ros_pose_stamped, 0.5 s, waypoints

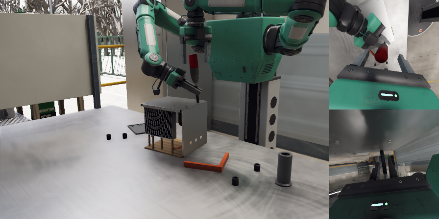R 501 104 232, -51 70 -50, -81 -59 1, 24. L 505 98 353, -1 -1 -100, -94 33 0, 86. Camera 1343 865 438, -64 -73 -24, -75 67 -3
right_pose: {position: {x: 0.5010, y: 0.1045, z: 0.2317}, orientation: {x: -0.771, y: 0.395, z: 0.447, w: 0.222}}
right_gripper: {position: 0.0239}
left_pose: {position: {x: 0.5048, y: 0.0976, z: 0.3525}, orientation: {x: 0.578, y: -0.816, z: 0.001, w: 0.004}}
left_gripper: {position: 0.0861}

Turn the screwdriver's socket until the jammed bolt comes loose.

right_pose: {position: {x: 0.5010, y: 0.1064, z: 0.2316}, orientation: {x: -0.723, y: 0.474, z: 0.427, w: 0.267}}
left_pose: {position: {x: 0.5045, y: 0.0982, z: 0.3526}, orientation: {x: 0.578, y: -0.816, z: 0.001, w: 0.004}}
